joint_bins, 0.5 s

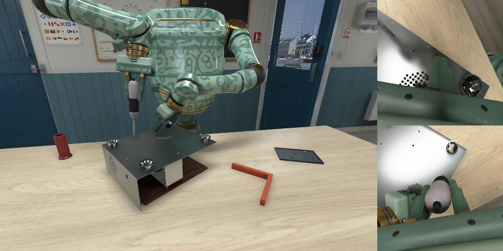R joints 113 46 -116 130 -131 97 -110, 395 -217 255, 20 -17 -96, -27 -96 11, 31. L joints 59 3 -81 81 106 -75 146, 336 -158 121, -33 -55 -77, -85 53 -1, 0. Torso joints 362. Base. Camera 980 -120 364, -93 13 -35, 14 99 -1

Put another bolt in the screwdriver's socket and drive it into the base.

130 128 125 137 120 127 128 48 128 128 128 129 128 128 128 0 128 128 128 128
